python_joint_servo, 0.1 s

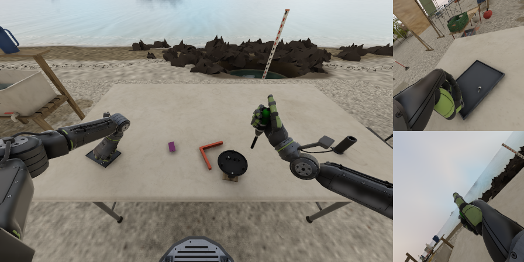R joints 34 72 -57 123 94 30 58, 473 -175 302, 32 93 20, 92 -36 19, 0, tips 66 95 79, 22 47 83, 5 38 74, -11 37 73, -28 43 74. L joints 77 42 -102 65 69 -99 165, 499 433 12, 12 13 -98, 70 -71 0, 0, tips 18 -41 106, 19 -53 107, 6 -45 63, -10 -43 56, -22 -42 51. Torso joints 379. Base. Head 0 45. Camera 104 0 590, 71 0 -71, 0 -100 0
right.servo_j([0.585, 1.262, -1.001, 2.142, 1.645, 0.521, 1.018])
right.gripper.move(0.000)
right.move_thumb(0.066, 0.095, 0.079)
right.move_index(0.022, 0.047, 0.083)
right.move_middle(0.005, 0.038, 0.074)
right.move_ring(-0.011, 0.037, 0.073)
right.move_little(-0.028, 0.043, 0.074)
left.servo_j([1.345, 0.729, -1.785, 1.134, 1.206, -1.736, 2.877])
left.gripper.move(0.000)
left.move_thumb(0.018, -0.041, 0.106)
left.move_index(0.019, -0.053, 0.107)
left.move_middle(0.006, -0.045, 0.063)
left.move_ring(-0.010, -0.043, 0.056)
left.move_little(-0.022, -0.042, 0.051)
torso.move(0.379)
base.move(0.000, 0.000, 0.000)
head.move(0.001, 0.786)

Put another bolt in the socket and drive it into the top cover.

right.servo_j([0.586, 1.264, -1.000, 2.144, 1.649, 0.517, 1.014])
right.move_thumb(0.064, 0.096, 0.080)
right.move_index(0.022, 0.048, 0.082)
right.move_middle(0.005, 0.040, 0.072)
right.move_ring(-0.011, 0.038, 0.070)
right.move_little(-0.028, 0.043, 0.072)
left.servo_j([1.344, 0.729, -1.785, 1.134, 1.206, -1.736, 2.878])
left.move_thumb(0.019, -0.045, 0.103)
left.move_index(0.020, -0.049, 0.105)
left.move_ring(-0.010, -0.043, 0.055)
left.move_little(-0.021, -0.042, 0.051)
